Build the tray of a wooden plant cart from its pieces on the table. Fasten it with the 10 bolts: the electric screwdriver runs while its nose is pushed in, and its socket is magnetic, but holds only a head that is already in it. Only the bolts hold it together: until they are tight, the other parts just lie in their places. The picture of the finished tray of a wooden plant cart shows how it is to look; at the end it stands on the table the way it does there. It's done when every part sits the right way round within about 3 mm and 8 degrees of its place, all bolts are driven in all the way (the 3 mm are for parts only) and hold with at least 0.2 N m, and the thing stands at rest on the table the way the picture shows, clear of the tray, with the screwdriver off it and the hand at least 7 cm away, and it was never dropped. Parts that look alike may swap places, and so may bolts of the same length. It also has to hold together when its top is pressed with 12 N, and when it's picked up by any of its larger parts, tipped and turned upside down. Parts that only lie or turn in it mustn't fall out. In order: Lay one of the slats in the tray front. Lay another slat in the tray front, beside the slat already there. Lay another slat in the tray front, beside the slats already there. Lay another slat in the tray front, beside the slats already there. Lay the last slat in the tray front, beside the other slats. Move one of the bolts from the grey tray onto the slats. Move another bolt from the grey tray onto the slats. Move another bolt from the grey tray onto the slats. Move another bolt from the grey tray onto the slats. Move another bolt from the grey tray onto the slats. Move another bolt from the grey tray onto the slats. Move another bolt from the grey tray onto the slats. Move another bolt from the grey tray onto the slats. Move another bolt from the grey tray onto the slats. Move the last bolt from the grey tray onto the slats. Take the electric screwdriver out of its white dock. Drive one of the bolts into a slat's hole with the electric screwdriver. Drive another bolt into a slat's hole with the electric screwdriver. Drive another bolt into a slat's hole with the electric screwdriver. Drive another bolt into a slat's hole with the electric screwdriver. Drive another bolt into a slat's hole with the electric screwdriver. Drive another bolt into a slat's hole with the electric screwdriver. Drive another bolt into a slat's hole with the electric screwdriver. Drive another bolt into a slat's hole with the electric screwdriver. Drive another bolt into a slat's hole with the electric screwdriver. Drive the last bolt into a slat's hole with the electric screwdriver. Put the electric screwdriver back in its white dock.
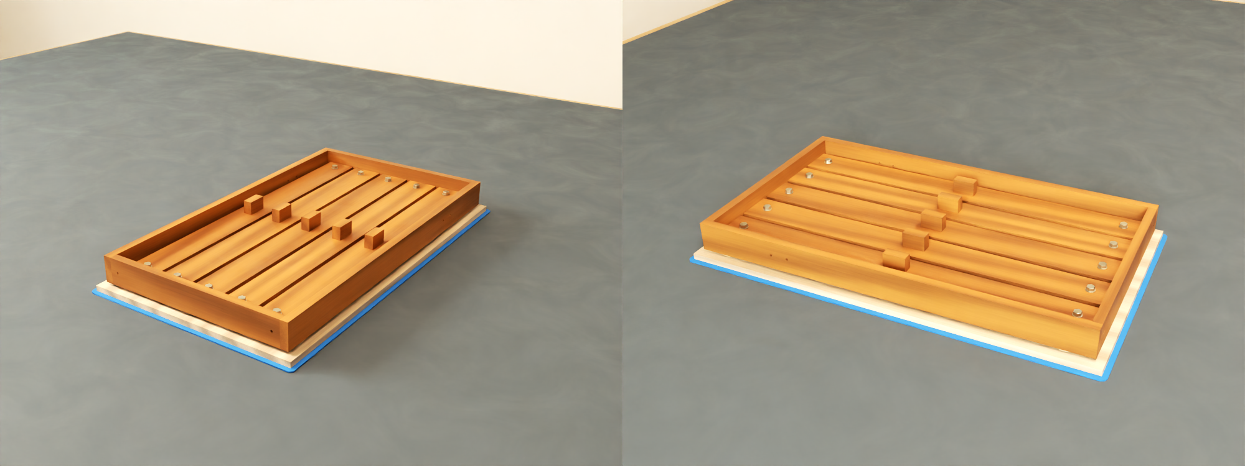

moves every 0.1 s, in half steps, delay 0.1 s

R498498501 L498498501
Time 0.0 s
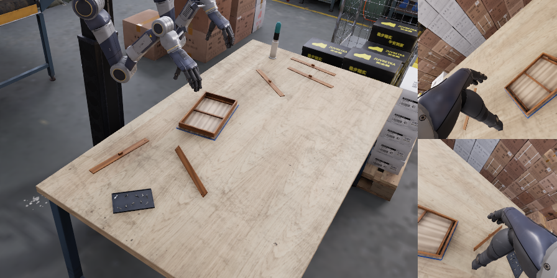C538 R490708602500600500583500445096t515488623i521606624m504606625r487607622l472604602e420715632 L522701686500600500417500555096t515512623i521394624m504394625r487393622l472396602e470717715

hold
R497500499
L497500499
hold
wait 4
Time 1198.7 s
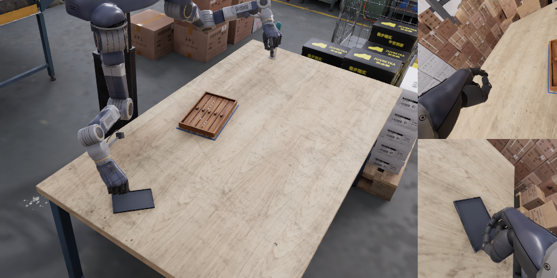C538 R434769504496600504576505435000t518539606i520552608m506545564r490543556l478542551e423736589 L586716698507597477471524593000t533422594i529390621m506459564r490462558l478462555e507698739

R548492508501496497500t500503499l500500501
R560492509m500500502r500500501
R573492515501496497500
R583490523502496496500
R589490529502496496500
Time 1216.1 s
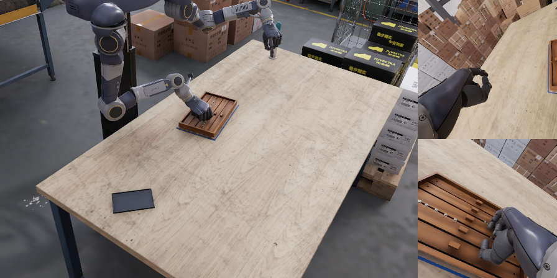C538 R509775634511598517592497461014t517526606i517567608m506544574r490540566l479539560e414736591 L586716698507597477471524593000t533422594i529390621m506459564r491462558l478462555e507698739

hold
hold
hold
hold
hold
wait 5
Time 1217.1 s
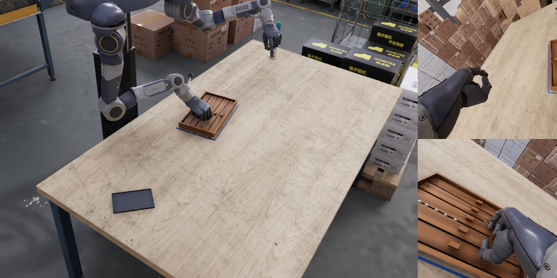C538 R509775634511598517592497461014t517526606i517567608m506544574r490540566l479539560e414736591 L586716698507597477471524593000t533422594i529390621m506459564r491462558l478462555e507698739

hold
hold
hold
hold
hold
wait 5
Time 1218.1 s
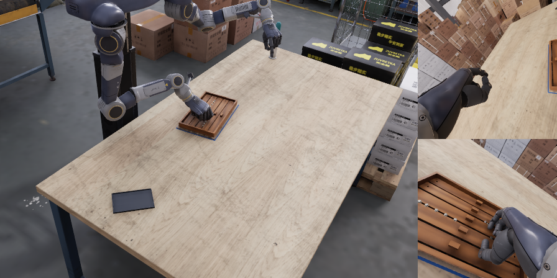C538 R509775634511598517592497461014t517526606i517567608m506544574r490540566l479539560e414736591 L586716698507597477471524593000t533422594i529390621m506459564r491462558l478462555e507698739

hold
hold
hold
hold
hold
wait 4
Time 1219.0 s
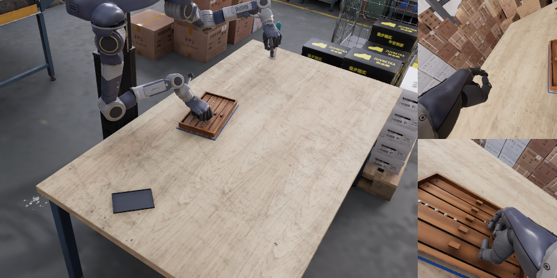C538 R509775634511598517592497461014t517526606i517567608m506544574r490540566l479539560e414736591 L586716698507597477471524593000t533422594i529390621m506459564r491462558l478462555e507698739

hold
hold
hold
hold
hold
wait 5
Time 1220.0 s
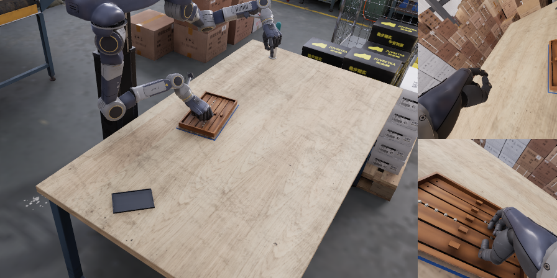C538 R509775634511598517592497461014t518526606i517567608m506544574r490540566l479539560e414736591 L586716698507597477471524593000t533422594i529390621m506459564r491462558l478462555e507698739

hold
hold
hold
hold
hold
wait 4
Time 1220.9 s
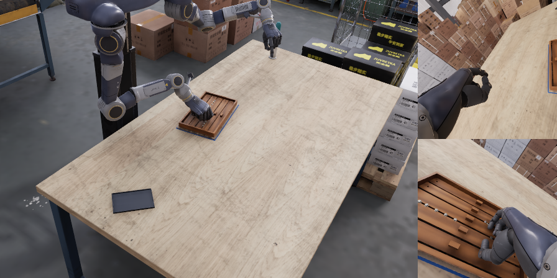C538 R509775634511598517592497461014t518526606i517567608m506544574r490540566l479539560e414736591 L586716698507597477471524593000t533422594i529390621m506459564r491462558l478462555e507698739

hold
hold
hold
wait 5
Rt500501500i500499500
R497492499t500505500i500495500
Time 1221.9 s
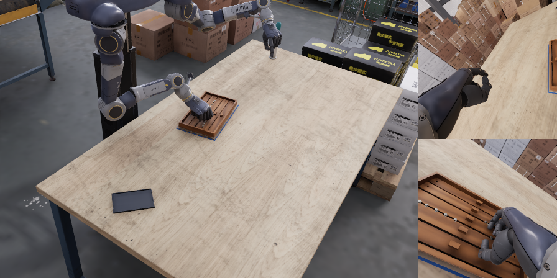C538 R509775634511598517592497461014t518526606i517567608m506544574r490540566l479539560e414736591 L586716698507597477471524593000t533422594i529390621m506459564r491462558l478462555e507698739

R499484498499500498500
R502486499496500500500i501496500
R506492498493500500500t500502500
R511496498490500499500
R510498496490502499500t500499500i500497499r500500499
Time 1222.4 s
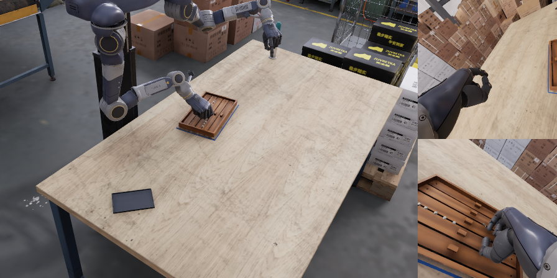C538 R510772633511598513592495461006t518531606i518562608m506544574r490540566l479539560e416736591 L586716698507597477471524593000t533422594i529390621m506459564r491462558l478462555e507698739

R510498496490502499500t501503498i501494497m500500498r500500497l500500498
R508498497490500499500t501507496i501491495m500500497l501500497
R508498497490500499500t500501501i500502501m500500501r500500501l500500501
R511498498490502499500t499498502m500500502l500500502
R511500498490500499500i499506503l500500502
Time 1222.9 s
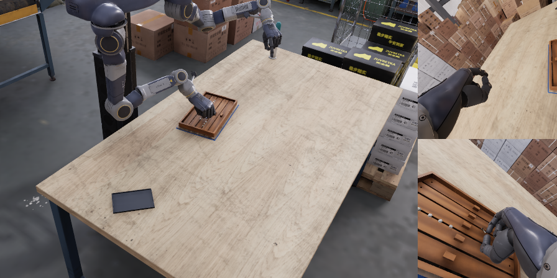C538 R513772632512599504592491461001t518535605i519558606m506544573r490540565l479539559e421736592 L586716698507597477471524593000t533422594i529390621m506459564r491462558l478462555e507698739

R510498496491500501500
R508500497491502501500
R506502498493500500500
R503502498494500499500
hold
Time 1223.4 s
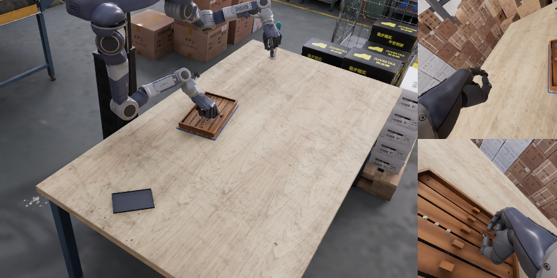C538 R516773631511599496591488461005t517532607i518562608m506544574r490540566l479539560e426736592 L586716698507597477471524593000t533422594i529390621m506459564r491462558l478462555e507698739

hold
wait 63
R497500499
R499504498
R501508497
R502506499
